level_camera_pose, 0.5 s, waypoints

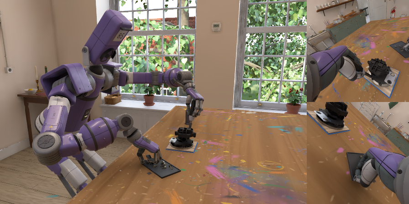R -19 496 955, 0 100 0, 100 0 -5, 0, tips 17 36 106, 18 58 108, 6 44 74, -10 40 66. L 198 346 1219, -16 96 -23, -65 8 76, 21, tips 16 -27 124, 24 -62 125, 7 -65 125, -10 -43 56. Base. Camera 1256, 0 22 97, 100 1 0
R495624489500600500600500495000t500500500i500500500m500500500r500500500 L549587555484596477435508576021t500500500i500500500m500500500r500500500 B500500500

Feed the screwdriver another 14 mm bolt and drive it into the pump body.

L544587548501600497436503577006t502472490i498510497m499517492r500501500
